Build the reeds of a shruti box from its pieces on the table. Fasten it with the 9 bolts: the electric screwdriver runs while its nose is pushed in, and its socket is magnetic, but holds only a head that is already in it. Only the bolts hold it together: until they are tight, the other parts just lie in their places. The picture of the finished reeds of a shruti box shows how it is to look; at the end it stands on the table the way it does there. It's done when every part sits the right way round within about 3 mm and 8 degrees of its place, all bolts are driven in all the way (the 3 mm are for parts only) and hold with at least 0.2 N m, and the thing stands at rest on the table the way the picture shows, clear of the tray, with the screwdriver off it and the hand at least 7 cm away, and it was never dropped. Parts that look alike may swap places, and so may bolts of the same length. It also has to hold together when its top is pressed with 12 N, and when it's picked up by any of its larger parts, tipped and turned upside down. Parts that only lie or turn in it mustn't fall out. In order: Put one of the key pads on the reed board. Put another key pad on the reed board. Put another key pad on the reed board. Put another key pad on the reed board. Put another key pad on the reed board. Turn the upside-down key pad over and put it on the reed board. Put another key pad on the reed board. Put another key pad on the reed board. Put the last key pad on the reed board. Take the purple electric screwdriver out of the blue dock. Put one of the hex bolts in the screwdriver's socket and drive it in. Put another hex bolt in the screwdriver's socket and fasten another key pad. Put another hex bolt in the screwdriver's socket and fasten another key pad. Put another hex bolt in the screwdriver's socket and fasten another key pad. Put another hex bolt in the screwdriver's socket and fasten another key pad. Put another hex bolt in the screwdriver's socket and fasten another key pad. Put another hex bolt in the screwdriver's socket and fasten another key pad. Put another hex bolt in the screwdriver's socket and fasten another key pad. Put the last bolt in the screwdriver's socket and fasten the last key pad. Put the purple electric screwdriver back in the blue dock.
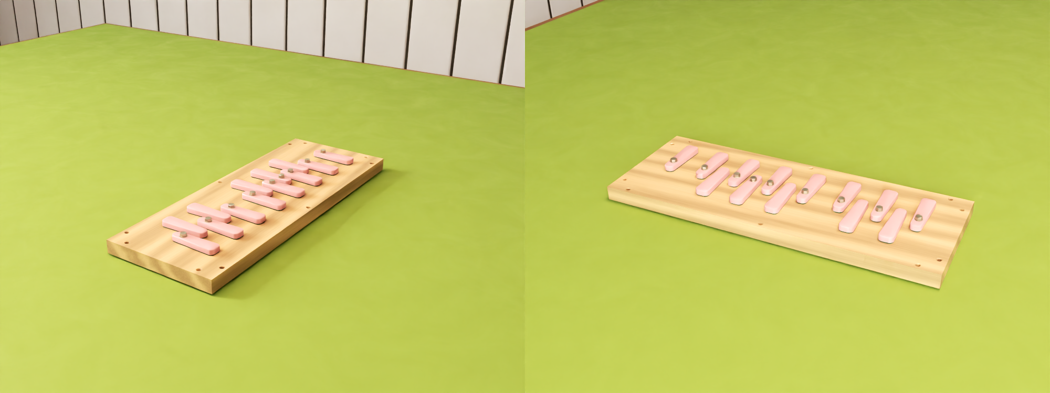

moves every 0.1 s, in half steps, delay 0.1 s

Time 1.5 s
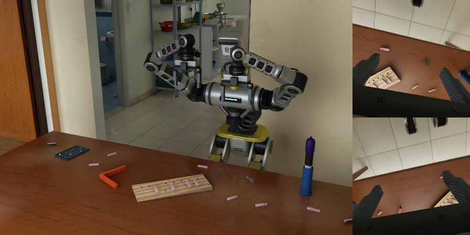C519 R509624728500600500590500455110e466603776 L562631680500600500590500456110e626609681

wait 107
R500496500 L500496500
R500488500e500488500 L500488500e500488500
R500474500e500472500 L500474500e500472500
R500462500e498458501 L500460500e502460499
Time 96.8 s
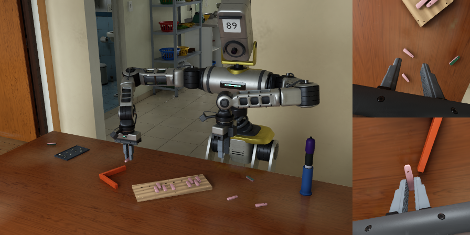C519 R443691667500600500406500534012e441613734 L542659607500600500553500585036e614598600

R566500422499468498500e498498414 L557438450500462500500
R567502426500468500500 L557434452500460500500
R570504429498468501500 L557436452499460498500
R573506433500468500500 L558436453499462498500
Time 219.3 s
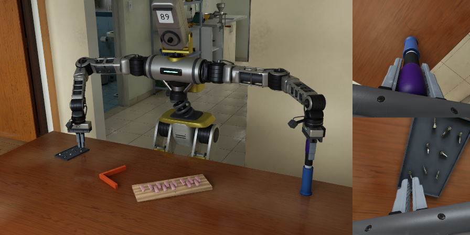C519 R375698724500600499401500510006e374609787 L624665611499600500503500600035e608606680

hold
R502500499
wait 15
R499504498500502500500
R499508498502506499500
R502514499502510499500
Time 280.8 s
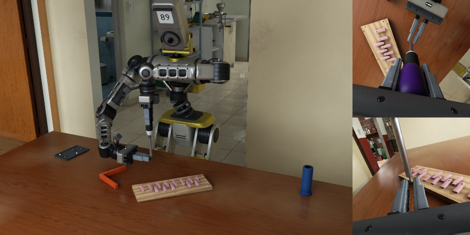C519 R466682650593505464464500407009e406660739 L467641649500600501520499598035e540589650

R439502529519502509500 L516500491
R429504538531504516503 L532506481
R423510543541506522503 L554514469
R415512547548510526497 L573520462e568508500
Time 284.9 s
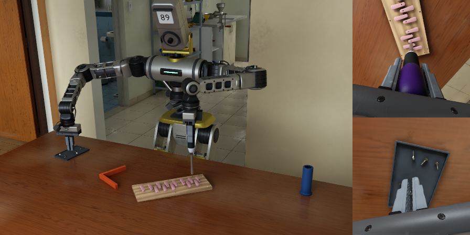C519 R364698714500600500401500516006e373617781 L511652629501600500520500598035e578597655

R499490496500502500540
R498476492500502500540
R494454487500504500540
R491436482500506500540e497480495
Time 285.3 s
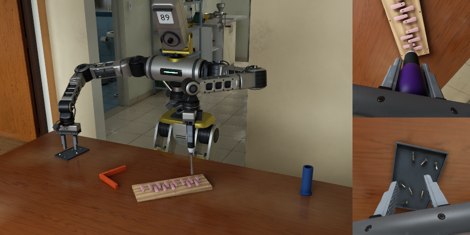C519 R363696713500600500401500517049e373616781 L511652629501600500520500598035e578597655

R493438481500506500530
R494454487 L500498500
R498474492
hold
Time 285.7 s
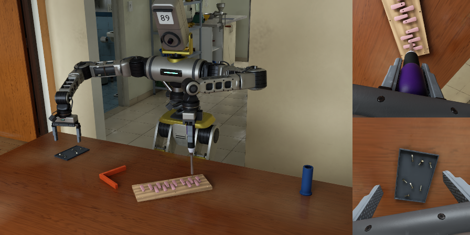C519 R362684710500600500402500520110e373613780 L511652629501600500520500598035e578598655

hold
hold
hold
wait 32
R500502500500504500460
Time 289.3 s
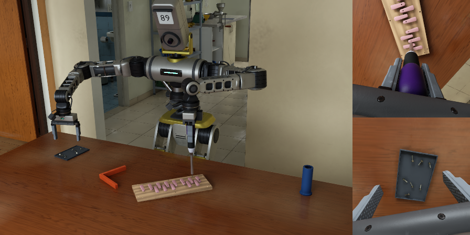C519 R362682710500600500402500520110e373613779 L511653629501600500520500598035e578598655

R498506501500510500460
R496512499500520500460
R494520500500532500460
R492528500500542500460
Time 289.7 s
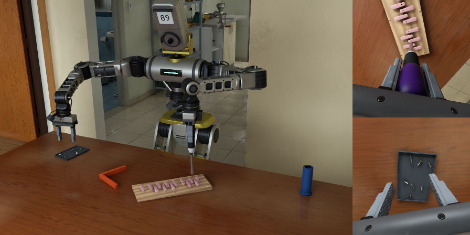C519 R361684709500600500405500531049e373613779 L511653629501600500520500598035e578598655

R490532501500550500474
R489532499500552500500
R487532499500552500500
R490532501500550500500
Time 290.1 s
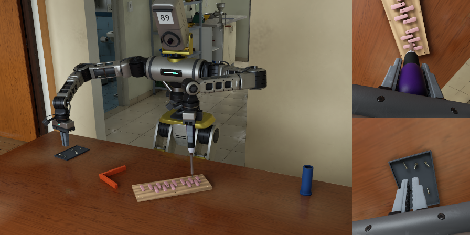C519 R359691709500600500422500563007e373615777 L511653629501600500520500598035e578598655

R490530501500548500500
R492526500500542500500
R494518500500530500500
R496512501500518500500
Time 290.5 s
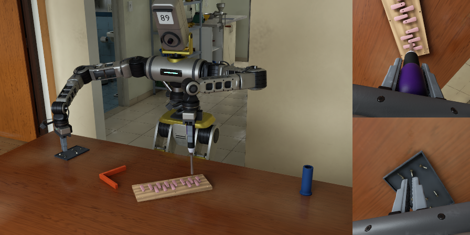C519 R357697709501600500447500585007e373618775 L511653629501600500520500598035e578598655

R498504501498508501500
hold
hold
hold
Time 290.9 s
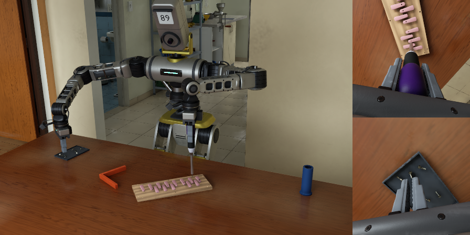C519 R357698709500600500452501587007e373618775 L511653629501600500520500598035e578598655

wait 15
R500502500
R500506500500498500500
R498510501500496500500
R499516502500494500500
R499518502
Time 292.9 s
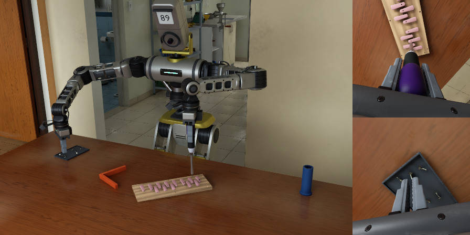C519 R357699709500600500450501587007e373619775 L511653629501600500520500598035e578598655

R501518502501498502500
R500516500
R500512500500498500500
R500506500
